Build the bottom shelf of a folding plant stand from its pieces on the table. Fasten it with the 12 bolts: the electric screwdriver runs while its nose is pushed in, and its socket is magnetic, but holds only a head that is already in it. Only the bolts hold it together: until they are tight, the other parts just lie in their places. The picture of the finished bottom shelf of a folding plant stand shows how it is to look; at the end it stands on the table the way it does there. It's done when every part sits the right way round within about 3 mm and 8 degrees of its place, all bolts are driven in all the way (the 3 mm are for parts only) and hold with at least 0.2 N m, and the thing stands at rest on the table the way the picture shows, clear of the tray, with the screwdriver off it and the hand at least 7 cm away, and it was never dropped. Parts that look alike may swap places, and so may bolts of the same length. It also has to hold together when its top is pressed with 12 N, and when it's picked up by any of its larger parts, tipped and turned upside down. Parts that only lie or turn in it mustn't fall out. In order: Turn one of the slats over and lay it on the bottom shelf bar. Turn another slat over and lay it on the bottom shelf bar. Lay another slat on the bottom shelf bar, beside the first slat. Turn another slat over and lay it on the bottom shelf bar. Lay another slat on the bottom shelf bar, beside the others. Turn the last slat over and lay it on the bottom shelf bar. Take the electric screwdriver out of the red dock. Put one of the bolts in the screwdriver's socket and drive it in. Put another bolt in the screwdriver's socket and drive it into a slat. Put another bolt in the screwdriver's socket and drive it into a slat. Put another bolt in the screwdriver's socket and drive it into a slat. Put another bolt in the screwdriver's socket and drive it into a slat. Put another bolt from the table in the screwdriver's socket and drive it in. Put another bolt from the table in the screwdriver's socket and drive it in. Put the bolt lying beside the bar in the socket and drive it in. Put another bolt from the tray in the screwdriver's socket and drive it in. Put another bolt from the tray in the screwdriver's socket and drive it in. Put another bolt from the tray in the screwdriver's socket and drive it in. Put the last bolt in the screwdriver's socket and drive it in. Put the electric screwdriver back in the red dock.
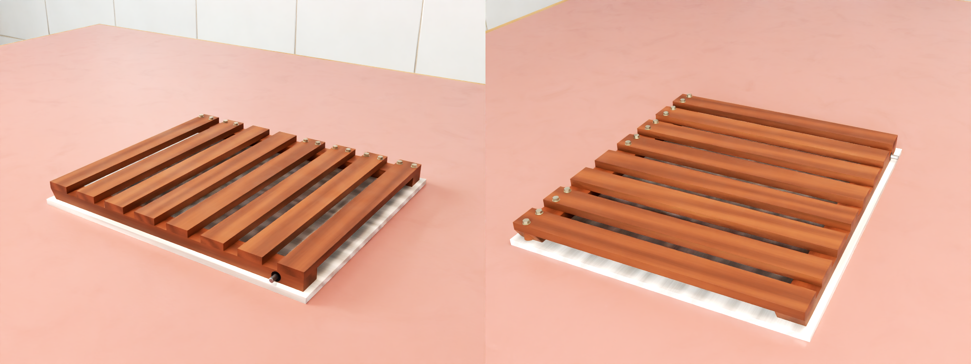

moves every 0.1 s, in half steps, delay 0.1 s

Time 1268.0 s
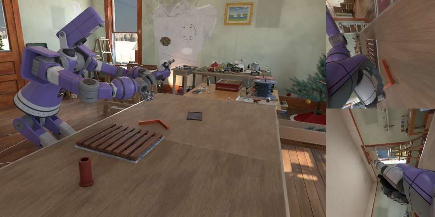C516 R504531587521435573598511482000t566595579i521534577m505529564r489528561e413561513 L482595602565558451567487573000t517461606i519445607m506457570r490459563e415567691

R468504445482498497500e467480437 L503504486487466511500m500500502
R466504445482498497500 L503504488487466511500m500500501
R466504445484496495500 L503504488487468513500m500500501
R468506443482496495500 L503504486487468513500
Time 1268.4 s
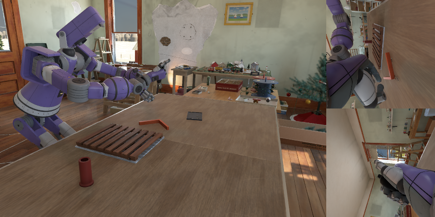C516 R497533575518444581598506482000t566595579i521534577m505529564r489528561e406558501 L483596600571560464544501590000t517464606i518442608m506457573r490460566e413567693

R470504444482498497500 L503506486489468511500
R468502443482498497500e462462451 L501504486487466511500
R466502443482496495500 L501504486487466513500
R466504443482496495500 L503504486487468513500
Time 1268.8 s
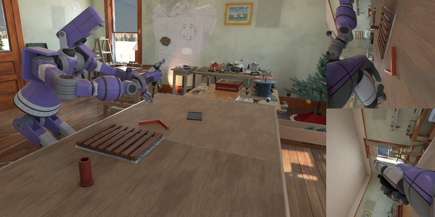C516 R490534563515454588599501483000t566595579i521534577m505529564r489528561e397552489 L484598597573564476520513597000t517464606i518442608m506457574r490460566e413569692

R468506445482498497500 L505504486487468513500
R468506443482498497500 L503504486487466513500
R466502443482496495500 L505502486487464511500
R466504443480496494500 L505504486487464511500
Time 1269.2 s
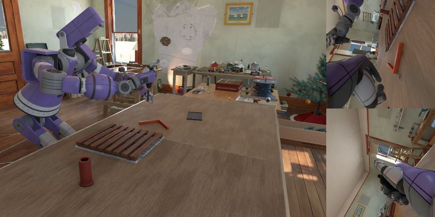C516 R484536552513464592599497485000t566595579i521534577m505529564r489528561e388546481 L485598595571569485499522598000t517464606i518442608m506457574r490460566e412577687

R468504445480498496500 L505504486489466513500
R470504450482498497500 L505504486489466513500
R471502456486496495500 L505502486487466511500
R477502462488498497500 L505504486487466511500
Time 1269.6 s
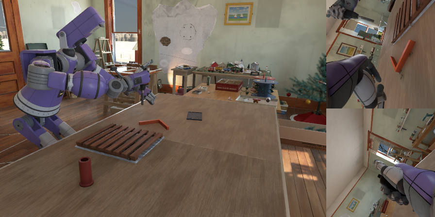C516 R477537541511476596599492487000t566595579i521534577m505529564r489528561e379540476 L486599592566575497472529591000t517464606i518442608m506457574r490460566e411588678

R484500473490498497500 L505504486489468511500
R489500483492498499500 L505502484489466511500
R495500492 L505504486489466513500e504522446
R498500498498500500500e500492500 L507504487489468513500
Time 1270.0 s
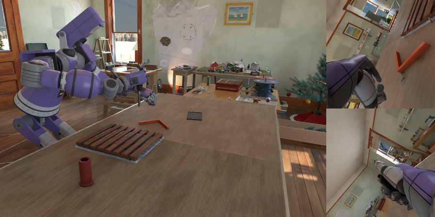C516 R473538534509482598599490489000t566595579i521534577m505529564r489528561e374538474 L487600589558581506445534576000t517464606i518442608m506457574r490460566e410595666

L507504487489466511500
L505502486489466511500
L505504486487466513500
L507504488487468511500
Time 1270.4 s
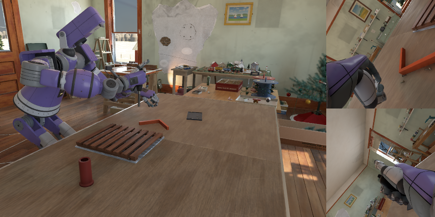C516 R473538534509482598599489489000t566595579i521534577m505529564r489528561e374537474 L488602587549587511427534559000t517464606i518442608m506457574r490460566e411598655

L507504488489468511500
L507504487489466511500e519488461
L505502486489466513500e532474476
L507502490489468513500e528474476
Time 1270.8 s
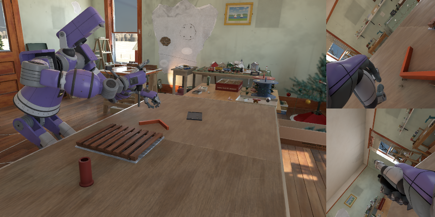C516 R473538534509482598599489489000t566595579i521534577m505529564r489528561e374537474 L489603584537592513412531536000t517464606i518442608m506457574r490460566e413598644

L507504490487468511500
L505506488487466511500
L507504488487466513500
L507502488489468513500
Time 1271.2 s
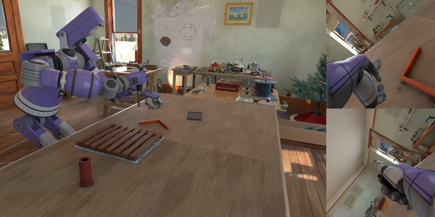C516 R473538534509482598599489489000t566595579i521534577m505529564r489528561e374537474 L490604582525596512403524510000t517464606i518442608m506457574r490460566e416595636

L507504488489468513500
L507504488489468511500e509482461
L505506488487468511500e516476471
L505508490487466511500e521470482
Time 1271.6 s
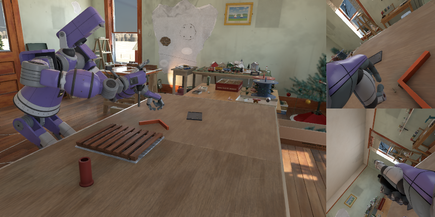C516 R473538534509482598599489489000t566595579i521534577m505529564r489528561e374537474 L491605579512599507403513481000t517464606i518442608m506457574r490460566e418591626

L502518500489470511500e518476495
L497530510491476509500
L495536516496486506500
L493532515
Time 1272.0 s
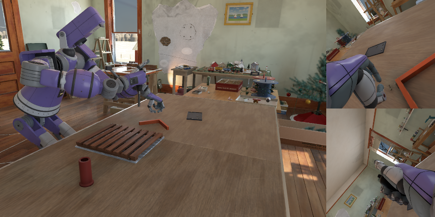C516 R473538534509482598599489489000t566595579i521534577m505529564r489528561e374537474 L491610579504600501408504461000t517464606i518442608m506457574r490460566e421587624

L495520514
hold
hold
hold
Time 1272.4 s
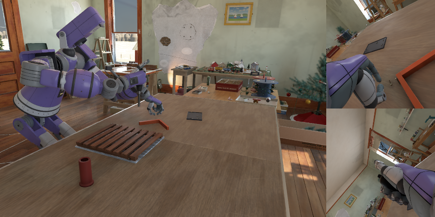C516 R473538534509482598599489489000t566595579i521534577m505529564r489528561e374537474 L490614582503600501408504460000t517464606i518442608m506457574r490460566e419590626

hold
L500500500
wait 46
L502500498
L507504490500498500500
L509508485500496500500
L511514485500496500500e509488491
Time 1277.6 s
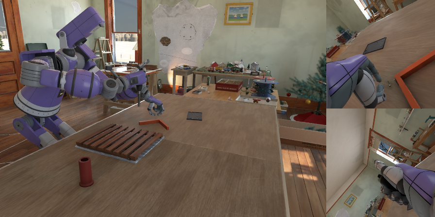C516 R473538534509482598599489489000t566595579i521534577m505529564r489528561e374537474 L491614580503600501409504459000t517464606i518442608m506457574r490460566e419590625

L509520487
L507524492500498500500e506494502
L502520496
L502514500
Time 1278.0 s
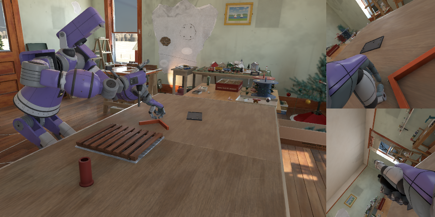C516 R473538534509482598599489489000t566595579i521534577m505529564r489528561e374537474 L493619578503600502409504458000t517464606i518442608m506457574r490460566e421588623

L500510500
L498508500
L498506500
L500502498
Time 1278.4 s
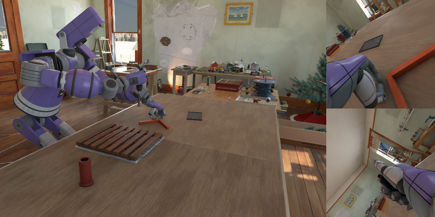C516 R473538534509482598599489489000t566595579i521534577m505529564r489528561e374537474 L493621578503600502409503458000t517464606i518442608m506457574r490460566e420588624

hold
L500500500
hold
hold
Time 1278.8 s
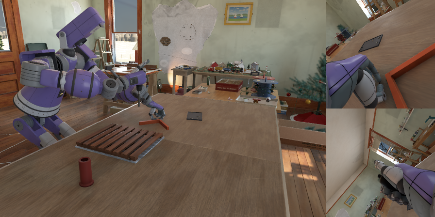C516 R473538534509482598599489489000t566595579i521534577m505529564r489528561e374537474 L493621578503600502409503458000t517464606i518442608m506457574r490460566e420588623

hold
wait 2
Lt500496500i500504500
hold
Li500504500
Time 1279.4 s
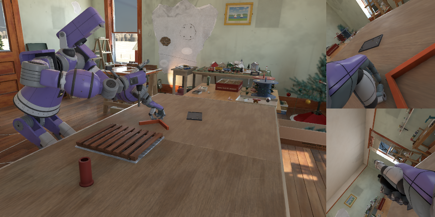C516 R473538534509482598599489489000t566595579i521534577m505529564r489528561e374537474 L493621578503600502409503458000t517464606i518442608m506457574r490460566e420588624

L500502500t500502500i500504501
Lt501500499i500501500r500500499
Lt501497498i500502499m500500498r500500498
Lt501493497i501504498m500500497r500500497
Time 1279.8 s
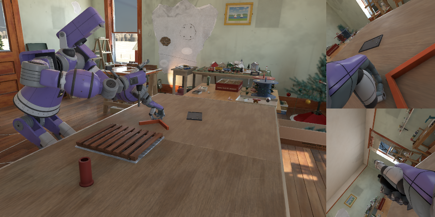C516 R473538534509482598599489489000t566595579i521534577m505529564r489528561e374537474 L493621578503600502409504458000t517463606i519447607m506457574r490460566e420588624

Li501504498m500500497r500500497
Lm500500497r500500497
Lm500500497r500500497
Lm500500497r500500497
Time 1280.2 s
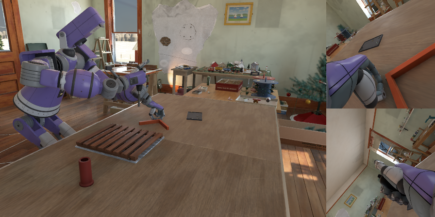C516 R473538534509482598599489489000t566595579i521534577m505529564r489528561e374537474 L493621578503600502409503458000t518462606i519447607m506457571r490460563e420588623

Lm500500497r500500497
Lt501494497m500500497r500499497
Lm500500497r500499497
Lm500500497
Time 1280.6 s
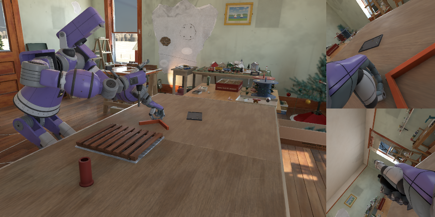C516 R473538534509482598599489489000t566595579i521534577m505529564r489528561e374537474 L493621578503600502409503458000t518461606i520447607m507456567r490460559e420588623

Lm500500497r500499498
L500500500m500499498
L500498500r500499499
L500494500m500499499r500499499
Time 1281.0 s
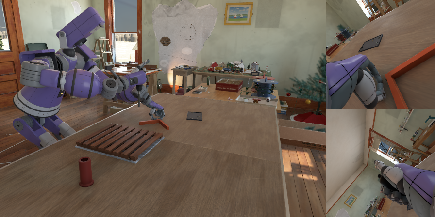C516 R473538534509482598599489489000t566595579i521534577m505529564r489528561e374537474 L493621578503600502409503458000t518461606i520447607m507456563r490458556e420588623

L500492500i501505497
L500490500r500499500
L500492500
L500494500i500505497
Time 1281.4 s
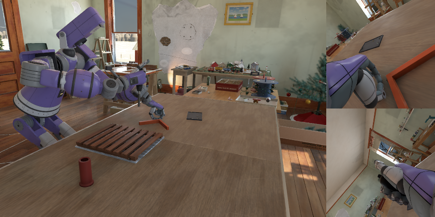C516 R473538534509482598599489489000t566595579i521534577m505529564r489528561e374537474 L493620578503600502409503458000t518461606i520447607m507455563r490457556e421588623

hold
hold
Lt501494497
hold
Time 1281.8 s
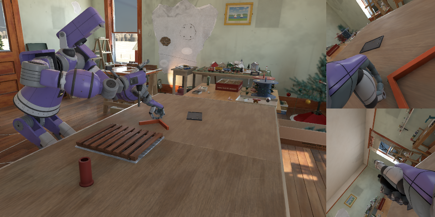C516 R473538534509482598599489489000t566595579i521534577m505529564r489528561e374537474 L493619578503600502409503458000t518461606i519447608m507455563r490457556e421587623

hold
hold
hold
hold
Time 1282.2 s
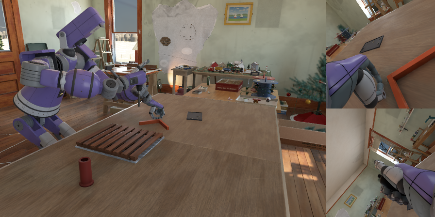C516 R473538534509482598599489489000t566595579i521534577m505529564r489528561e374537474 L493619578503600502409503458000t518461606i519447607m507455563r490457556e421587623

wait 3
L497500512
L496500524
L493500538e499512538
L492498546
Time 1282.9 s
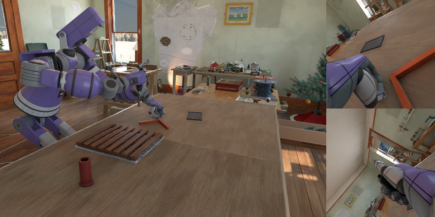C516 R473538534509482598599489489000t566595579i521534577m505529564r489528561e374537474 L492619580503600502409504458000t518461606i519447607m507455563r490457556e420589626

L494500546500506500500
L495500540500516500500
L498500528500526500500
L501500516500532500500
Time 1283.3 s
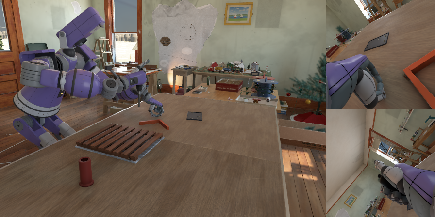C516 R473538534509482598599489489000t566595579i521534577m505529564r489528561e374537474 L491619589504600501407504463000t518461606i519447607m507455563r490457556e419592636

L503500508500536500500
L503500508500536500500
L503500508500536500500
L503500508500538502500
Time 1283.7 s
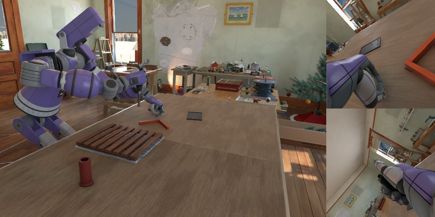C516 R473538534509482598599489489000t566595579i521534577m505529564r489528561e374537474 L491619592504600501401504487000t518461606i519447607m507455563r490457556e418593644

L503500508500538502500
L501500508498536500500e501490540
L501500508498536500500
L503500510498536500500
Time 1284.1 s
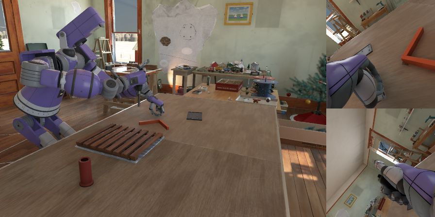C516 R473538534509482598599489489000t566595579i521534577m505529564r489528561e374537474 L492619593503600500401503515000t518461606i519447607m507455563r490457556e418592652

L505500508498536500500
L505498508500538500500
L505498508500538500500
L503500508500536500500
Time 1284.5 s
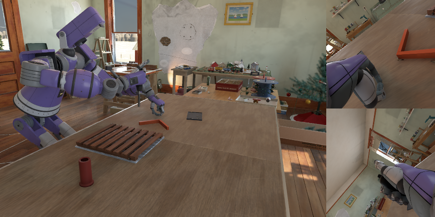C516 R473538534509482598599489489000t566595579i521534577m505529564r489528561e374537474 L493619595503600499409504541000t518461606i519447607m507455563r490457556e419589659

L503500508500536500500
L502500506498538500500
L503500508498538500500
L503500508500536500500
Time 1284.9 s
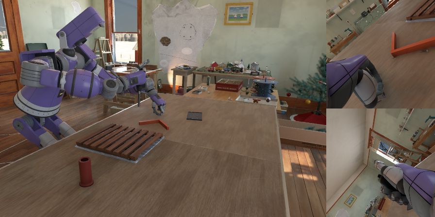C516 R473538534509482598599489489000t566595579i521534577m505529564r489528561e374537474 L493619596503600498422504562000t518461606i519447607m507455563r490457556e420586663

L503500508500536500500
L501500508500538500500
L501500508500538500500
L503500508500536502500
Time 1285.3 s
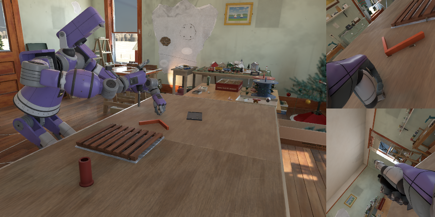C516 R473538534509482598599489489000t566595579i521534577m505529564r489528561e374537474 L494619598502600497444504583000t518461606i519447607m507455563r490457556e422583664

L503502508500536502500
L503500508500536500500
L504500506500538500500
L504500506500536500500
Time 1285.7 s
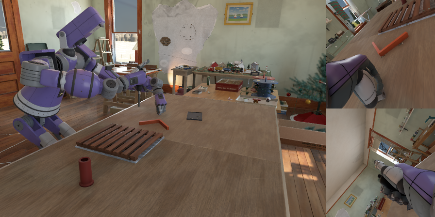C516 R473538534509482598599489489000t566595579i521534577m505529564r489528561e374537474 L495619600501600496469504595000t518461606i519447607m507455563r490457556e426579661

L504500506500534500500
L503500508500532500500
L502502506502522500500
L500506504502510500500
